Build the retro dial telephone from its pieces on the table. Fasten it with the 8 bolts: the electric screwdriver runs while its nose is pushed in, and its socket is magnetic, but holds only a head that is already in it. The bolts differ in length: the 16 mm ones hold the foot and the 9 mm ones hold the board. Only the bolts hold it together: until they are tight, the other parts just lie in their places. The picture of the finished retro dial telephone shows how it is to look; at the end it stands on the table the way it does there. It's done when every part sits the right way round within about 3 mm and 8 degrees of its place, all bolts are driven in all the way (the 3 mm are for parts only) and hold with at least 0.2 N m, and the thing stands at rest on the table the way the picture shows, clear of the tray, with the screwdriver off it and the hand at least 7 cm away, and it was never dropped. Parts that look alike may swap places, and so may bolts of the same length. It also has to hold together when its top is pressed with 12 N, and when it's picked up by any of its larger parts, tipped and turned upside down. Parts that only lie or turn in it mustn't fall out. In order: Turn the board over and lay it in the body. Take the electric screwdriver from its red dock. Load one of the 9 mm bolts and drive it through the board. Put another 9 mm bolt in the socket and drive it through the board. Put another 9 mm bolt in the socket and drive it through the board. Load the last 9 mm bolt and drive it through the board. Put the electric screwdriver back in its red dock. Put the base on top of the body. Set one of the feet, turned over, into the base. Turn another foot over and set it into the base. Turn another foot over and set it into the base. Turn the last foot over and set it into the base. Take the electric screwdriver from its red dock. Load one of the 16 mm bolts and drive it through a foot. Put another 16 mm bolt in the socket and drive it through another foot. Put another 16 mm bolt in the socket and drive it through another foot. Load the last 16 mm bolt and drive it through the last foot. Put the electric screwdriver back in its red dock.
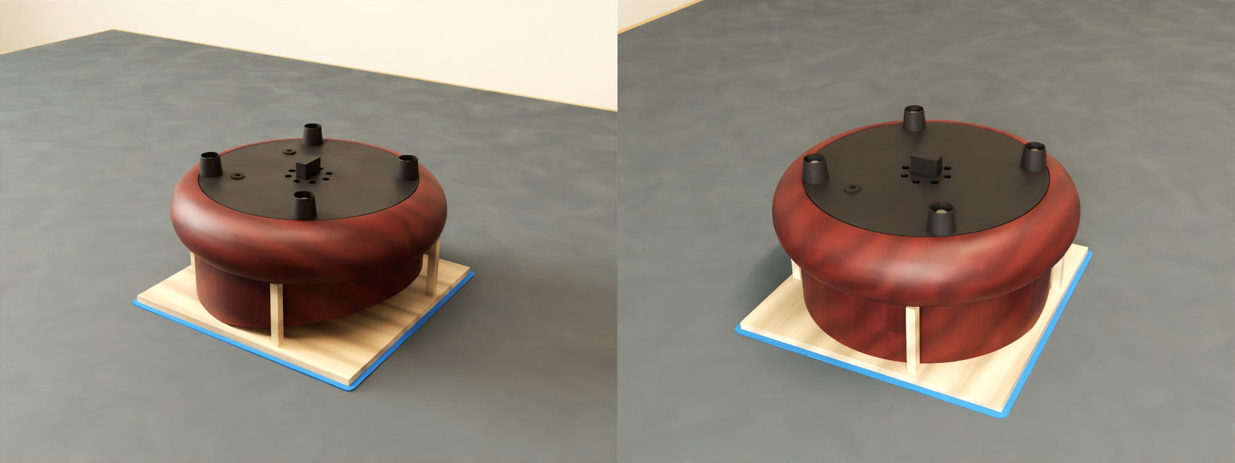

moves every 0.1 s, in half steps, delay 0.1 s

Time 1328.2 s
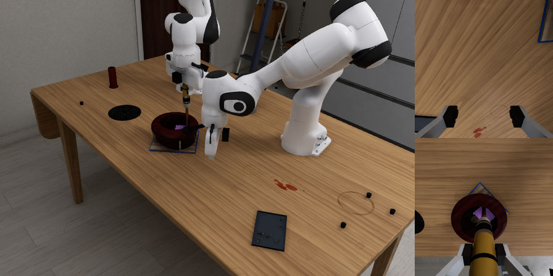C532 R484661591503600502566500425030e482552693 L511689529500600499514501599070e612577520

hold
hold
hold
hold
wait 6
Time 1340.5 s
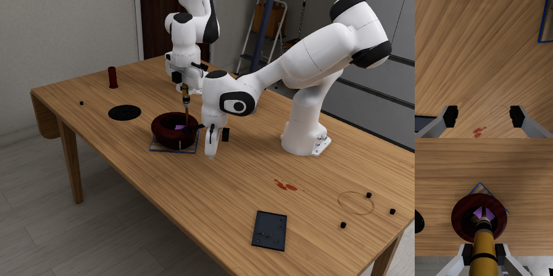C532 R484661591503600502566500425030e482552694 L511689529500600499514501599070e612577520

hold
hold
hold
hold
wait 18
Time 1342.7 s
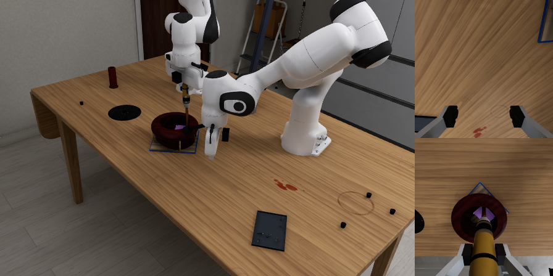C532 R484661591503600502566499425030e482552694 L511689529500600499514501599070e612577520

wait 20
R500496500
hold
hold
hold
hold
hold
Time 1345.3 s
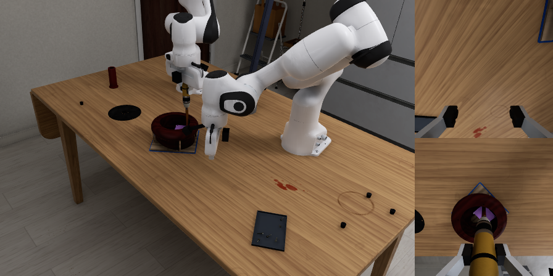C532 R484661591503600502566500425030e482552694 L511689529500600499514501599070e612577520

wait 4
R497498502497500500500
R494498505495500496500
R492498509495500496500
R493496508495500496500
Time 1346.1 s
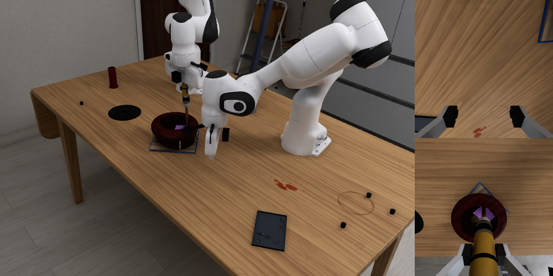C532 R484661591505600500566497425030e483552695 L511689529500600499514501599070e612577520

R493496508495500496500
R495498506496500498500
R498498501
R504498495504500505500
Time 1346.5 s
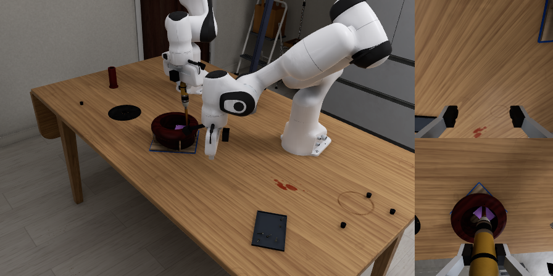C532 R482661593508600497566492425030e483551697 L511689529500600499514501599070e612577520

R507498492506500505500
R507498492505500506500
R505500494504500505500
R507500492504500505500
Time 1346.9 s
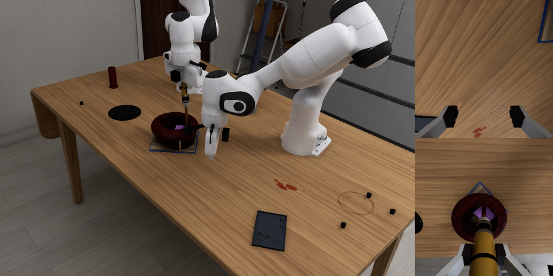C532 R483661592505600500566497425030e483552695 L511689529500600499514501599070e612577520

R507500492504500505500
R507498492505500506500
R507500492504500505500
R505500494502500503500
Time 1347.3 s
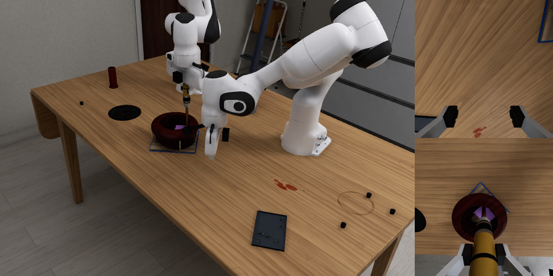C532 R485661590501600504566502425030e482553693 L511689529500600499514501599070e612577520

R502500499500500500500
R495500504495500496500
R493498508494500495500
R495498506494500495500
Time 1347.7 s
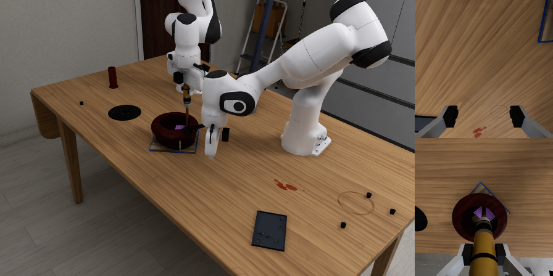C532 R485661590500600504566503425030e482553692 L511689529500600499514501599070e611577520

R497498502
hold
hold
hold
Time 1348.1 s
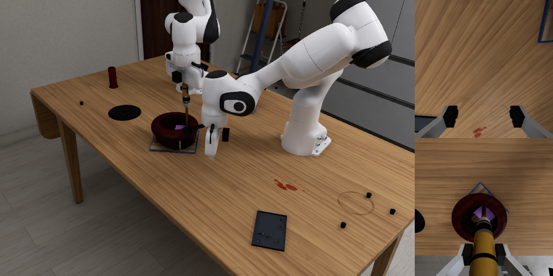C532 R484661591503600502566500425030e482552694 L511689529500600499514501599070e612577520

hold
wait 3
R500498500
hold
R500496500
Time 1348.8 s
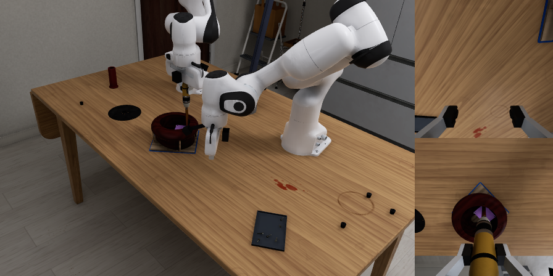C532 R484661591503600502566500425030e482552694 L511689529500600499514501599070e612577520

hold
hold
hold
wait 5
R500498503499500498500
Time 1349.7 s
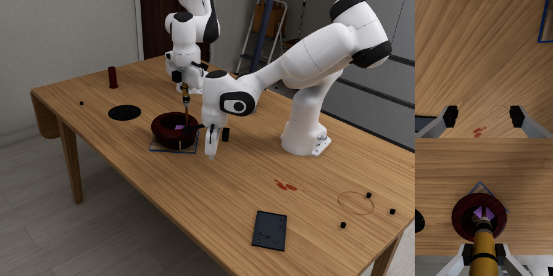C532 R484660591503600502566499425030e483552694 L511689529500600499514501599070e612577520

R495498506496500495500
R493498508496500495500
R493500508495500496500
R495500506495500496500
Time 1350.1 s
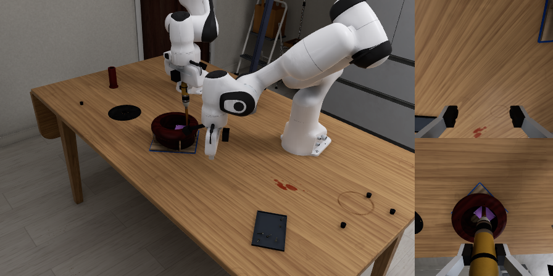C532 R483660592505600499566496425030e483552696 L511689529500600499514501599070e612577520

R493500508495502496500
R497498502
R503498498503500500500
R505498494505498504500
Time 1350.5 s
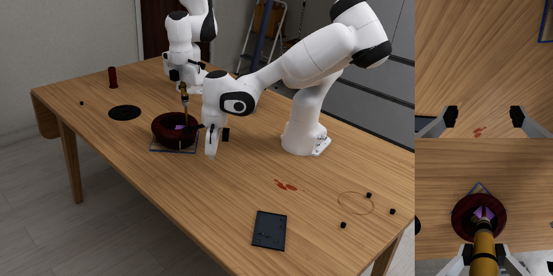C532 R483660593507600496565493425030e483551698 L511689529500600499514501599070e612577520

R507498492506500505500
R507498492506500505500
R507500492505500504500
R507500492504500505500
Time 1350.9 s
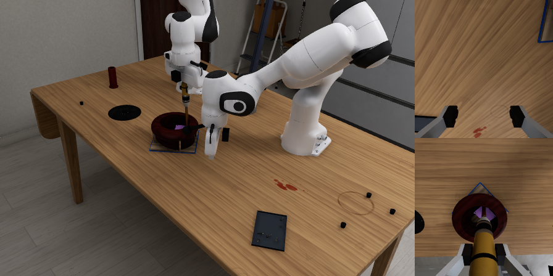C532 R484660591504600501566499425030e483552695 L511689529500600499514501599070e611577520

R507500492504500505500
R508498491505500504500
R507498492505500504500
R502498496
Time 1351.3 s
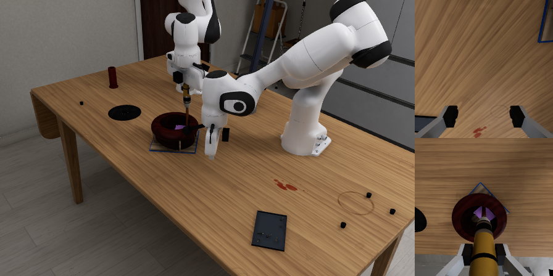C532 R485660590501600505566503425030e482553692 L511689529500600499514501599070e612577520

R497500502498500497500
R493500508495500494500
R493498508494500495500
R496498505
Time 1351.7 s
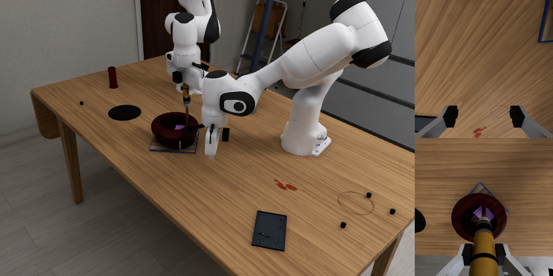C532 R485660590502600503566501425030e482553693 L511689529500600499514501599070e612577520

hold
hold
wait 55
R500496500
hold
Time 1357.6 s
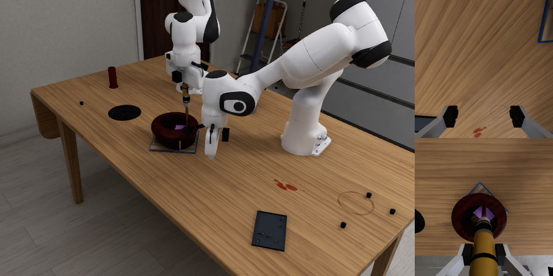C532 R484660591503600502566500425030e482552694 L511689529500600499514501599070e612577520

hold
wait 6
R500498503
R498498504498500497500
R495498506495500496500
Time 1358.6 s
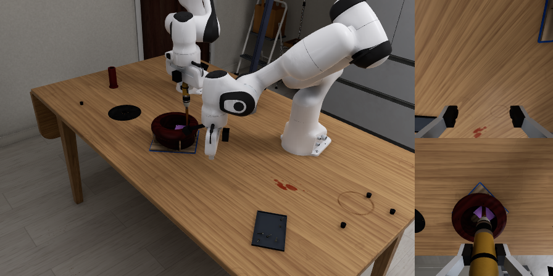C532 R484660591503600502566500425030e483552694 L511689529500600499514501599070e612577520

R493500508495500494500
R493500508496500495500
R493500508496500495500
R495498506495500496500
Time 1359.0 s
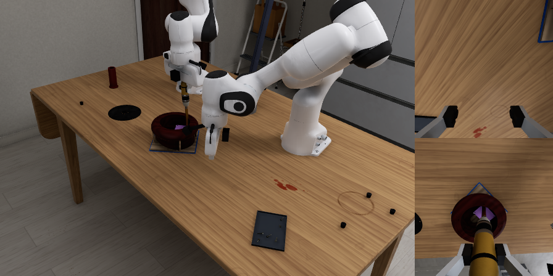C532 R483660592506600499566495425030e483552696 L511689529500600499514501599070e612577520

R498498501500500500500
R504498495505500504500
R507498492506500505500
R507498492504500505500
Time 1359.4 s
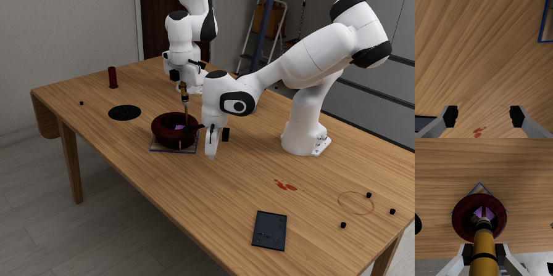C532 R483660593506600498566495425030e483551697 L511689529500600499514501599070e612577520

R507498492504500505500
R507500492505500504500
R508500491505500504500
R508498491504500505500
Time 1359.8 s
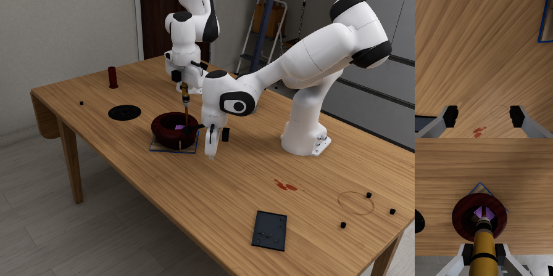C532 R484660591503600502566499425030e483552694 L511689529500600499514501599070e612577520

R507498492504500505500
R504498495505500504500
R500500500502500499500
R496500505496500495500
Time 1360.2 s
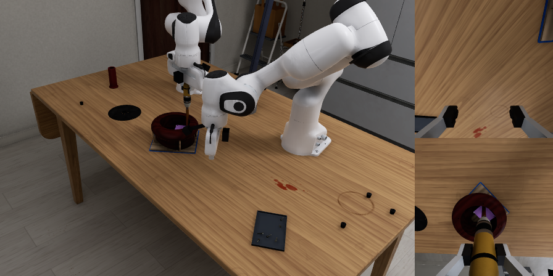C532 R486660589500600505566504425030e482553692 L511689529500600499514501599070e612577520

R493498508494500495500
R493498508495500496500
hold
hold
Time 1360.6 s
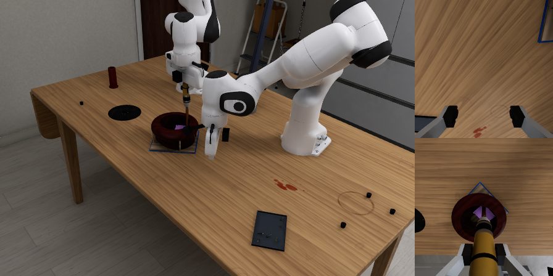C532 R485660591503600502566500425030e483552694 L511689529500600499514501599070e612577520

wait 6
R500498500
hold
R500496500
hold
hold
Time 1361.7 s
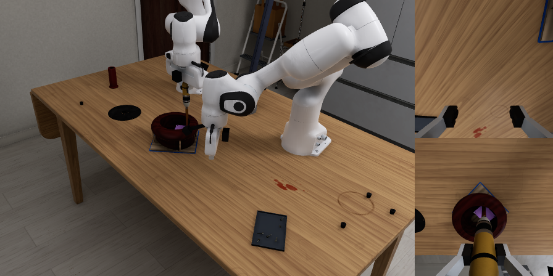C532 R484660591503600502566500425030e483552694 L511689529500600499514501599070e612577520

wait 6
R497500502498500497500
R495500506496500495500
R492498509494500495500
R493496508495500496500
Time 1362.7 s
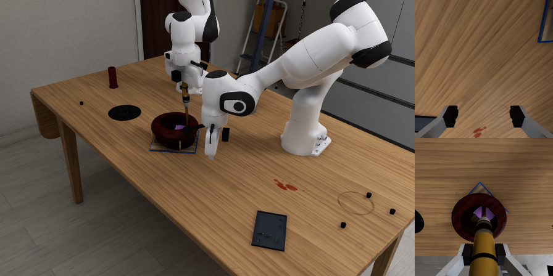C532 R484660591504600500566497425030e483552695 L511689529500600499514501599070e612577520

R493498508496500495500
R495500506498500497500
R498498501
R504498495502500503500
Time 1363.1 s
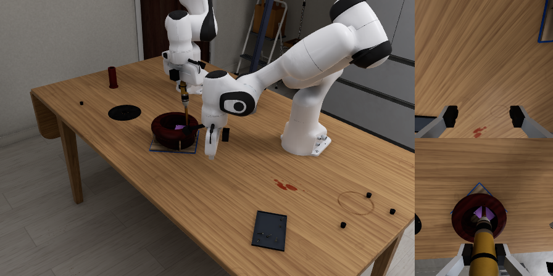C532 R482660593507600497566493425030e483551698 L511689529500600499514501599070e612577520

R507498492506500505500
R507498492506500505500
R507498492505500504500
R507500492504500505500
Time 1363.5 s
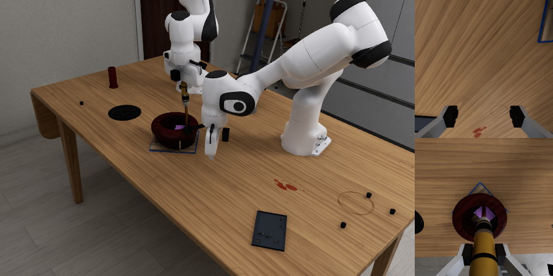C532 R483660592505600500566497425030e483552696 L511689529500600499514501599070e611577520

R508500494504500505500
R508498491505500504500
R507500492505500504500
R505500494505500504500
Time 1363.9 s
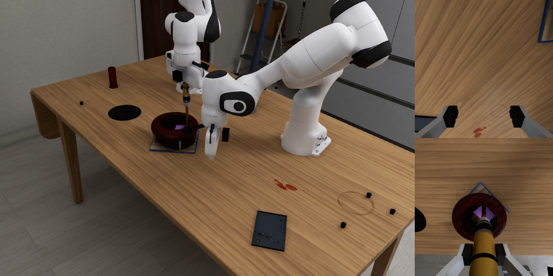C532 R485660590501600503566502425030e482552693 L511689529500600499514501599070e612577520

R502496499500500500500
R496498505498500497500
R493498508494500495500
R493500508496500495500
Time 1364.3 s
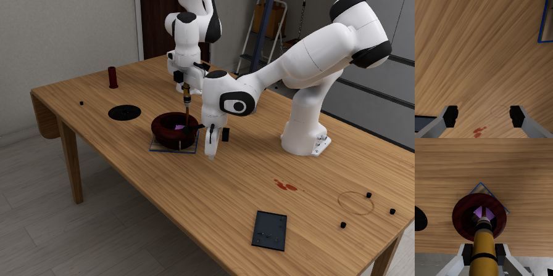C532 R485660590501600504566503425030e482553693 L511689529500600499514501599070e611577520

R495498504498500497500
hold
hold
hold
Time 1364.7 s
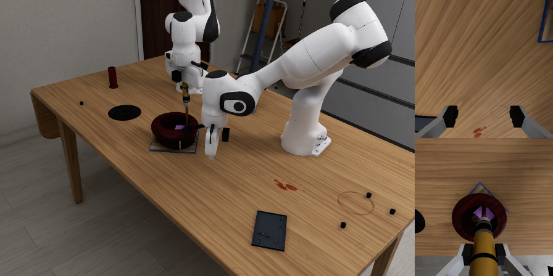C532 R484660591503600502566499425030e483552694 L511689529500600499514501599070e612577520

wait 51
R498498504499500498500
R495498506495500496500
R492496509494500495500
R492498509495500496500
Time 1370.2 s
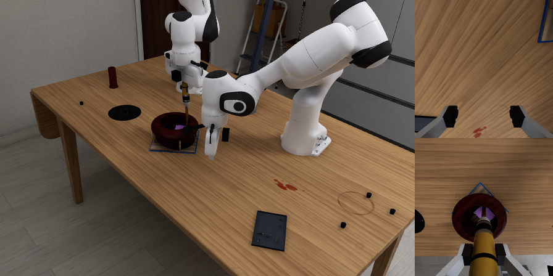C532 R484660591504600500566497425030e483552695 L511689529500600499514501599070e611577520

R493498508495500496500
R495498506496500495500
R500498500500500500500
R504498495505500504500
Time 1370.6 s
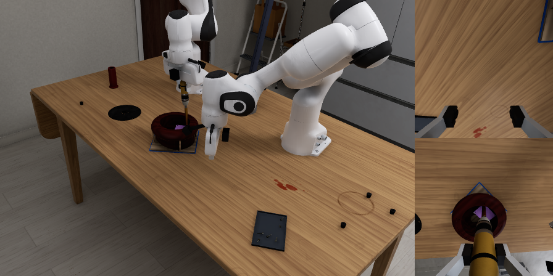C532 R482660593508600496566492425030e484551698 L511689529500600499514501599070e612577520

R507498492506500505500
R507496492505500504500
R508498491504500505500
R507498492504500505500
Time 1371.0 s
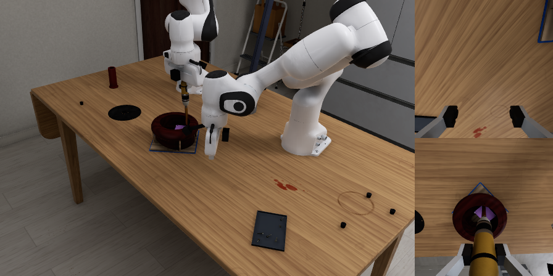C532 R483659592505600500566497425030e483552696 L511689529500600499514501599070e611577520

R507500492505500504500
R508496491505500504500
R508498494505500504500
R505498494502500503500
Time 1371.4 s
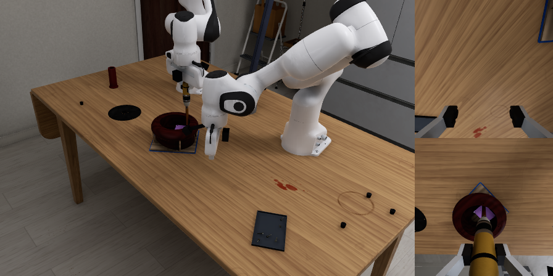C532 R485659590501600504566502425030e482552693 L511689529500600499514501599070e612577520

R500500500500500500500
R495498504498500497500
R493496508496500495500
R493498508496500495500
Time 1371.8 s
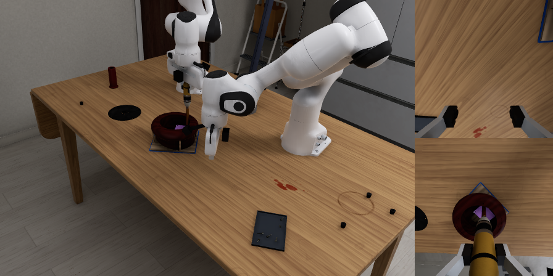C532 R485659590501600504566503425030e482552693 L511689529500600499514501599070e611577520

hold
R498498501
hold
R500498500
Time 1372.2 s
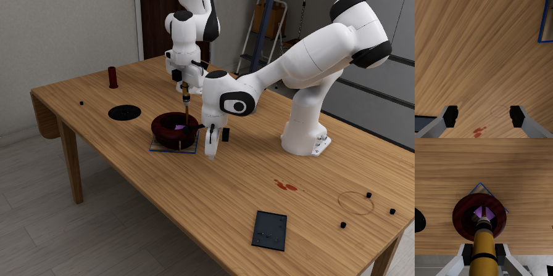C532 R484659591503600502566500425030e483552695 L511689529500600499514501599070e612577520

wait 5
R500498500
hold
R500496500
hold
R500496500
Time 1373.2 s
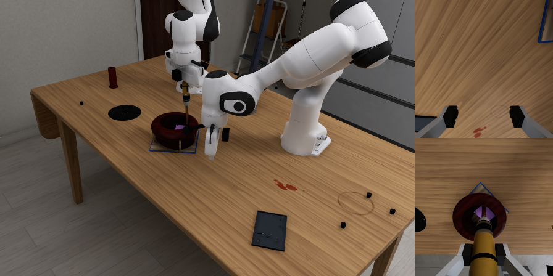C532 R484659591503600503566500425030e483552695 L511689529500600499514501599070e612577520

hold
R500496500
hold
hold
R500496500
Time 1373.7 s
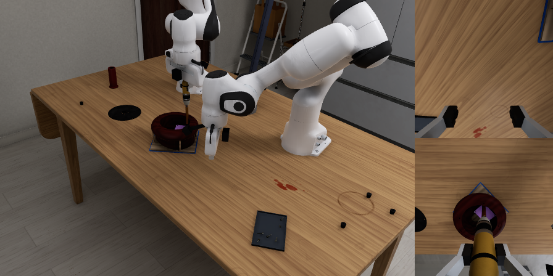C532 R484658591503600503566500425030e483552695 L511689529500600499514501599070e612577520

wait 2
R500498500
hold
R500496500
hold
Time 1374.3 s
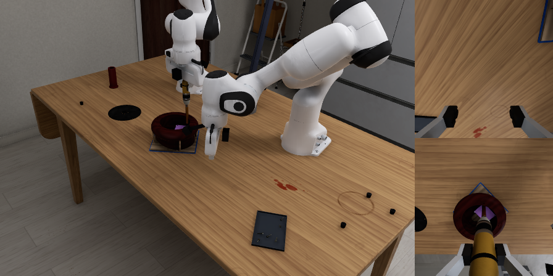C532 R484658591503600503566500425030e483552695 L511689529500600499514501599070e612577520

hold
hold
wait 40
R499498498
R495496494
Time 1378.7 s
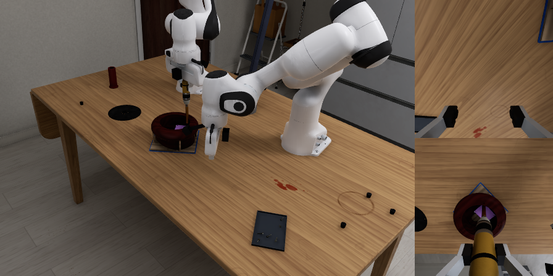C532 R484658591503600503566500425030e483552695 L511689529500600499514501599070e612577520

R488494491
R480494487498500501500
R474496482
R469496478498500501500
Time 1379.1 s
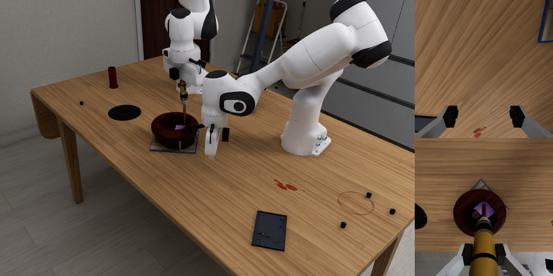C532 R481657589502600502566500425030e482552694 L511689529500600499514501599070e612577520

R468496477498502501500
R468496477497502502500
R468498477497500502500
R466498475
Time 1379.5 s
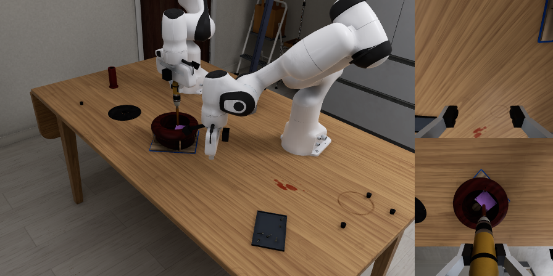C532 R475656584501600501566500425030e480553691 L511689529500600499514501599070e612577520

R468498477498500501500
R469498478497500502500
R475498484
R486498491
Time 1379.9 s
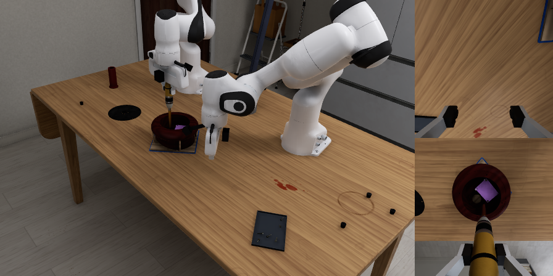C532 R468656579500600499566499425030e477554687 L511689529500600499514501599070e612577520

hold
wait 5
R500498500
hold
hold
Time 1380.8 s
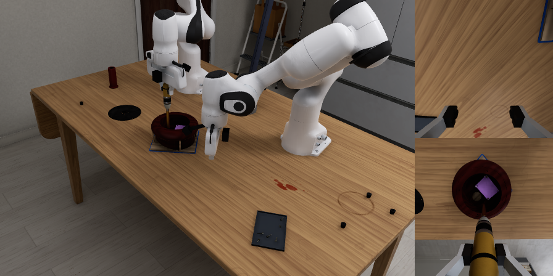C532 R467656579500600499566499425030e476555687 L511689529500600499514501599070e612577520

hold
hold
hold
hold
hold
hold
hold
hold
hold
hold
hold
hold
hold
R500498500
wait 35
R510500507
R522502516502500499500
R534504522
R536506525503500498500
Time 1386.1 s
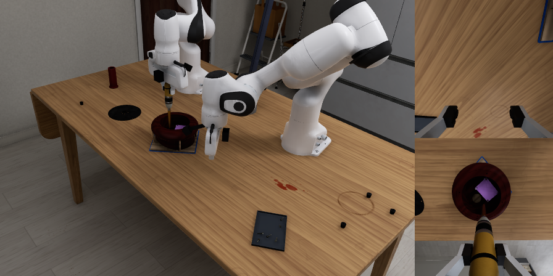C532 R469656580500600499566499425030e477554688 L511689529500600499514501599070e612577520

R538504527503500498500
R536504525503500498500
R536504525
R535506524503500498500
